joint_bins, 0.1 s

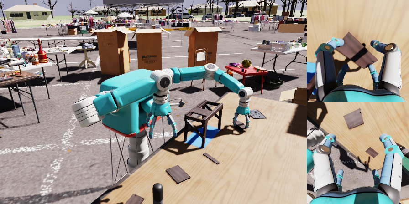R joints 93 79 -57 116 -66 104 -28, 384 -288 278, -1 0 -100, 0 -100 0, 124, tips 0 -69 123, 69 0 123, 0 69 123, -69 0 123. L joints 83 66 -92 72 -77 71 75, 553 421 40, 0 0 -100, 59 81 0, 80, tips 0 47 123, 50 0 123, 0 -46 123, -50 0 123. Torso joints 347. Base. Camera 825 -938 722, -55 75 -38, 81 58 -2

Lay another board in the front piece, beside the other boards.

128 128 128 128 128 128 128 250 128 128 128 128 128 128 128 128 128 128 128 128 130 129 128 131 128 130 132 163 128 128 128 128 128 128 128 128 128 128 128 128 128 128 128 128
